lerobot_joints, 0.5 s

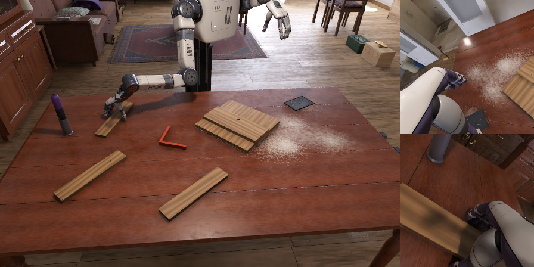R joints 29 11 86 92 -53 -76 49, 163 -716 21, 5 -6 -100, -76 -65 0, 84, tips 15 -3 124, 21 97 126, 4 96 125, -12 97 121, -27 93 108. L joints 111 20 -84 105 -105 94 -97, 514 -6 414, 0 0 -100, -100 0 0, 96, tips 15 12 123, 21 -106 124, 4 -106 125, -13 -107 122, -28 -104 102. Torso joints 703. Base. Camera 1397 -1041 856, -64 45 -62, 57 82 0
{"right_j1.pos": 28.7, "right_j2.pos": 11.3, "right_j3.pos": 85.7, "right_j4.pos": 92.0, "right_j5.pos": -53.2, "right_j6.pos": -75.7, "right_j7.pos": 48.7, "right_grip.pos": 88, "right_thumb_x.pos": 14.9, "right_thumb_y.pos": -2.9, "right_thumb_z.pos": 124.3, "right_index_x.pos": 21.4, "right_index_y.pos": 96.6, "right_index_z.pos": 125.7, "right_middle_x.pos": 4.2, "right_middle_y.pos": 96.4, "right_middle_z.pos": 125.5, "right_ring_x.pos": -12.3, "right_ring_y.pos": 96.7, "right_ring_z.pos": 121.3, "right_little_x.pos": -26.7, "right_little_y.pos": 93.5, "right_little_z.pos": 107.5, "left_j1.pos": 110.7, "left_j2.pos": 20.2, "left_j3.pos": -83.9, "left_j4.pos": 104.7, "left_j5.pos": -104.7, "left_j6.pos": 94.1, "left_j7.pos": -96.9, "left_grip.pos": 100, "left_thumb_x.pos": 15.1, "left_thumb_y.pos": 12.0, "left_thumb_z.pos": 123.1, "left_index_x.pos": 21.1, "left_index_y.pos": -105.6, "left_index_z.pos": 124.2, "left_middle_x.pos": 4.0, "left_middle_y.pos": -106.2, "left_middle_z.pos": 125.3, "left_ring_x.pos": -12.6, "left_ring_y.pos": -106.9, "left_ring_z.pos": 121.5, "left_little_x.pos": -28.1, "left_little_y.pos": -104.4, "left_little_z.pos": 102.2, "t1.pos": 703.2, "forward.pos": 0.0, "left.pos": 0.0, "turn_left.pos": 0.0}

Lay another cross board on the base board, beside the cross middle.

{"right_j1.pos": 28.6, "right_j2.pos": 11.2, "right_j3.pos": 85.8, "right_j4.pos": 91.7, "right_j5.pos": -53.2, "right_j6.pos": -75.3, "right_j7.pos": 49.1, "right_grip.pos": 79, "right_thumb_x.pos": 14.9, "right_thumb_y.pos": 2.1, "right_thumb_z.pos": 124.3, "right_index_x.pos": 21.4, "right_index_y.pos": 92.6, "right_index_z.pos": 125.7, "right_middle_x.pos": 4.2, "right_middle_y.pos": 91.4, "right_middle_z.pos": 125.5, "right_ring_x.pos": -12.3, "right_ring_y.pos": 90.7, "right_ring_z.pos": 121.3, "right_little_x.pos": -27.7, "right_little_y.pos": 87.5, "right_little_z.pos": 109.5, "left_j1.pos": 110.7, "left_j2.pos": 20.2, "left_j3.pos": -83.9, "left_j4.pos": 104.7, "left_j5.pos": -104.7, "left_j6.pos": 94.1, "left_j7.pos": -96.9, "left_grip.pos": 100, "left_thumb_x.pos": 15.0, "left_thumb_y.pos": 12.0, "left_thumb_z.pos": 123.1, "left_index_x.pos": 21.1, "left_index_y.pos": -105.6, "left_index_z.pos": 124.2, "left_middle_x.pos": 4.0, "left_middle_y.pos": -106.2, "left_middle_z.pos": 125.3, "left_ring_x.pos": -12.6, "left_ring_y.pos": -106.9, "left_ring_z.pos": 121.5, "left_little_x.pos": -28.2, "left_little_y.pos": -104.4, "left_little_z.pos": 102.2, "t1.pos": 703.2, "forward.pos": 0.1, "left.pos": 0.1, "turn_left.pos": 0.0}
